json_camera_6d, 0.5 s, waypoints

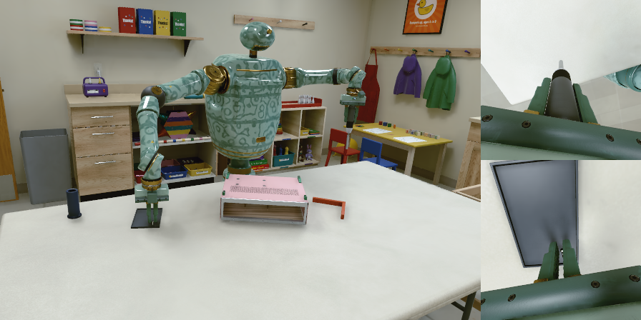R -309 206 1257, -5 96 29, 96 -3 27, 8. L 537 -197 1749, -3 96 29, -99 -6 8, 33. Base. Camera 600, 4 -95 -30
{"right": {"position": [-0.309, 0.206, 1.257], "rotation": [-0.272, -0.293, 0.916, 0.961, -0.034, 0.275], "gripper": 0.008}, "left": {"position": [0.537, -0.197, 1.749], "rotation": [-0.096, 0.282, -0.955, -0.995, -0.060, 0.082], "gripper": 0.033}, "base": [0.000, 0.000, 0.000]}

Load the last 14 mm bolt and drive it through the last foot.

{"right": {"position": [-0.301, 0.197, 1.230], "rotation": [-0.274, -0.292, 0.916, 0.961, -0.035, 0.276], "gripper": 0.009}, "left": {"position": [0.537, -0.198, 1.749], "rotation": [-0.096, 0.281, -0.955, -0.995, -0.061, 0.082], "gripper": 0.000}, "base": [0.000, 0.000, 0.000]}
